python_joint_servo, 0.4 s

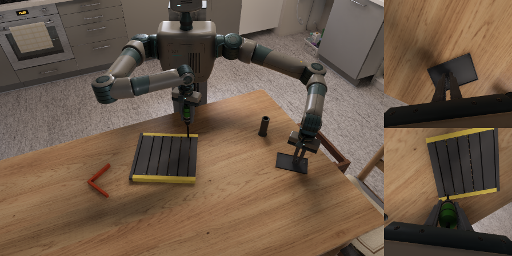R joints 94 15 -84 122 -83 93 -52, 424 17 161, 0 0 -100, -34 -94 0, 37. L joints 69 70 -72 91 -98 88 -8, 569 546 26, 0 0 -100, -47 -88 0, 10. Torso joints 604. Base. Camera 1431 92 1114, -70 -4 -71, -4 100 -2
right.servo_j([1.648, 0.254, -1.466, 2.124, -1.444, 1.629, -0.914])
right.gripper.move(0.037)
left.servo_j([1.199, 1.215, -1.259, 1.590, -1.702, 1.532, -0.133])
left.gripper.move(0.010)
torso.move(0.604)
base.move(0.000, 0.000, 0.000)

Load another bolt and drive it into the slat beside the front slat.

right.servo_j([1.643, 0.255, -1.472, 2.125, -1.451, 1.627, -0.915])
right.gripper.move(0.027)
left.servo_j([1.200, 1.215, -1.259, 1.589, -1.702, 1.532, -0.133])
